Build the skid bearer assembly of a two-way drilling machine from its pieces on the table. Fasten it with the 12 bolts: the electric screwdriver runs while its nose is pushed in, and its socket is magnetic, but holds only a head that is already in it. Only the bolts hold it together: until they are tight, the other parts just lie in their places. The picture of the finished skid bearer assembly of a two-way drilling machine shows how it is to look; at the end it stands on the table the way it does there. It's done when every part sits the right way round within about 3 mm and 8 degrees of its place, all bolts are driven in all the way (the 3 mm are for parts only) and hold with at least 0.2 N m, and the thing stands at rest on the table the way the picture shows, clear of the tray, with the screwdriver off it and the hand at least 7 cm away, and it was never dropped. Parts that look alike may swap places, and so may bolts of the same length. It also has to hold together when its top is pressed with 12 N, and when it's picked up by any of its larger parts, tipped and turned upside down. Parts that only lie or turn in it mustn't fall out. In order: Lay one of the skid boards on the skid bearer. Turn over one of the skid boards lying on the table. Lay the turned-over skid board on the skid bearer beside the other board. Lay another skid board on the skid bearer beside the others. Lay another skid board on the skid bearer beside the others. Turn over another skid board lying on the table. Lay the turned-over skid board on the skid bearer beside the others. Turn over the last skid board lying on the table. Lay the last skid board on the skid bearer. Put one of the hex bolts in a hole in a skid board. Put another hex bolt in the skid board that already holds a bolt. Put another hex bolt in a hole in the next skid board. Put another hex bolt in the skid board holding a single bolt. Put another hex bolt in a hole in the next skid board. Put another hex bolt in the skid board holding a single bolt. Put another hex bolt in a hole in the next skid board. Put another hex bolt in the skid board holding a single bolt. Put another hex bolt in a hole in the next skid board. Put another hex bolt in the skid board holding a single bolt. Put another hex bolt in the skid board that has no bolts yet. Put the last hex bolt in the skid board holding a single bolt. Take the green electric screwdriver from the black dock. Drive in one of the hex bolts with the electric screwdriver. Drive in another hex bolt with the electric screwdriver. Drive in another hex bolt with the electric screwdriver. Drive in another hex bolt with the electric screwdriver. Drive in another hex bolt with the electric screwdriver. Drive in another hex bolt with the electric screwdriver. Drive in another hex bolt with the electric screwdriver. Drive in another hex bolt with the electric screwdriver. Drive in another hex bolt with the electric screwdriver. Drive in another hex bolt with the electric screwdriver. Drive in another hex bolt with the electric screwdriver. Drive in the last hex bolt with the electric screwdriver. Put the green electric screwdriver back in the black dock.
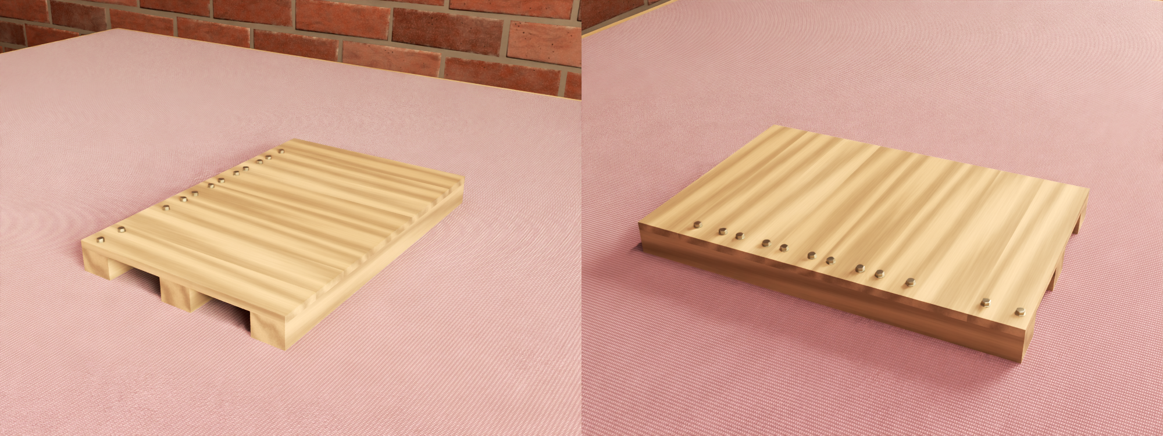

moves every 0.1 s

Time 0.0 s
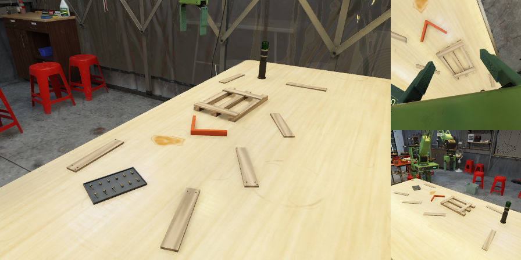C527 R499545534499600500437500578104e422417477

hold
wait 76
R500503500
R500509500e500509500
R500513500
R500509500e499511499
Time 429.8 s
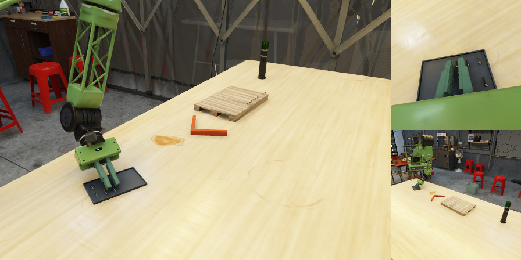C527 R450626405549556433420500440012e439479463

R500501500500500500488
hold
hold
hold
hold
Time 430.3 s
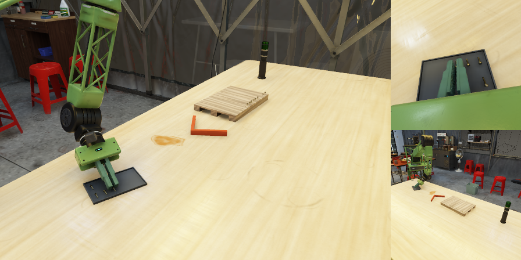C527 R450626405550555433420500440006e439479463

hold
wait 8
R500497500
R502486502501501499500
R507476508502503498500
R517475521505507494500
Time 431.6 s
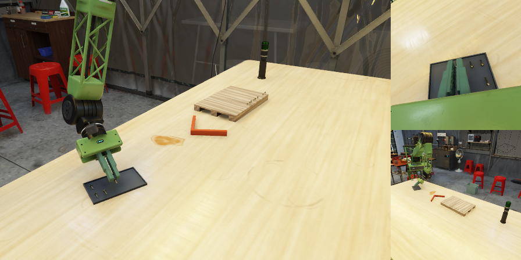C527 R451621406549556433419502442006e436472461

R527479532507510491500
R531482537508511490500
R532482538509511490500
R533484538509511489500
R533486538509511489500
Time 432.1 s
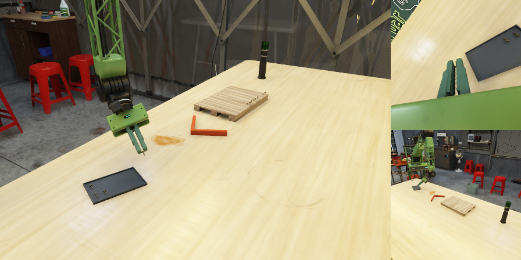C527 R469610427545557431411527464006e427460461

R533492539509512491500
R532496540510512492500
R532500540511512493500
R532501540512512494500
R533502541513512495500
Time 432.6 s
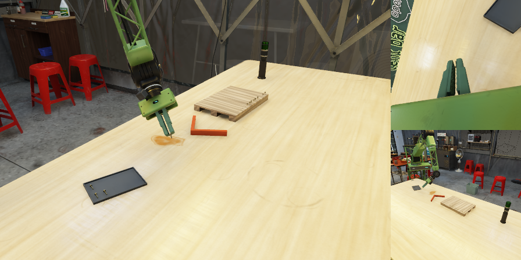C527 R486608448537565433410543492006e427461463

R533503542513512495500
R533503542514511495500
R533503542514511495500
R532502542515511496500
R532504543515511497500
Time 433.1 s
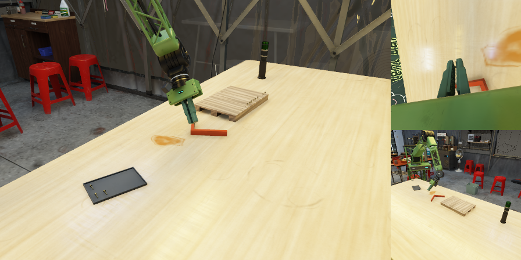C527 R503610471529578444416548524006e430467464

R533503542515510497500
R534503542515510497500
R534503542516509497500
R534503543516509497500
R534503543517509497500
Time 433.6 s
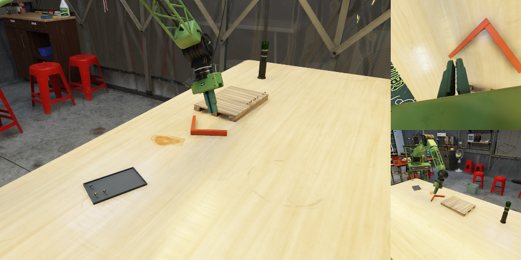C527 R520611491525589461424543549006e435477466

R535504544517508497500
R535503543517508498500
R535503544517507498500
R535503544518506497500
R535503545518506497500
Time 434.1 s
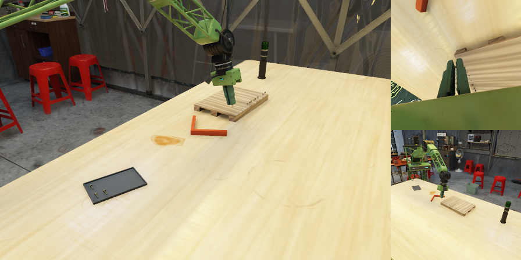C527 R540613518525596489435525572006e442492467

R535504544518506497500
R534505544518505497500
R532504541517505497500
R529504537516505497500
R525503530514504497500
